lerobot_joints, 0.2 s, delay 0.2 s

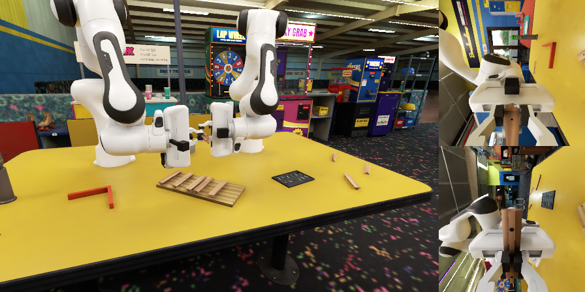R joints -1 18 19 138 104 78 -68, 480 -29 216, 0 100 0, 0 0 -100, 5. L joints 6 13 20 146 112 77 -72, 421 -5 216, 0 -100 0, 1 0 -100, 21. Camera 1155 -174 401, -91 29 -30, 30 95 1
{"right_j1.pos": -0.6, "right_j2.pos": 17.9, "right_j3.pos": 18.6, "right_j4.pos": 138.5, "right_j5.pos": 103.6, "right_j6.pos": 78.1, "right_j7.pos": -67.6, "right_grip.pos": 6, "left_j1.pos": 5.6, "left_j2.pos": 13.2, "left_j3.pos": 19.8, "left_j4.pos": 145.7, "left_j5.pos": 112.0, "left_j6.pos": 77.2, "left_j7.pos": -71.7, "left_grip.pos": 26}

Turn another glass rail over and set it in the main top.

{"right_j1.pos": -0.6, "right_j2.pos": 17.9, "right_j3.pos": 18.6, "right_j4.pos": 138.5, "right_j5.pos": 103.6, "right_j6.pos": 78.1, "right_j7.pos": -67.7, "right_grip.pos": 28, "left_j1.pos": 5.6, "left_j2.pos": 13.2, "left_j3.pos": 19.8, "left_j4.pos": 145.7, "left_j5.pos": 112.0, "left_j6.pos": 77.2, "left_j7.pos": -71.7, "left_grip.pos": 0}
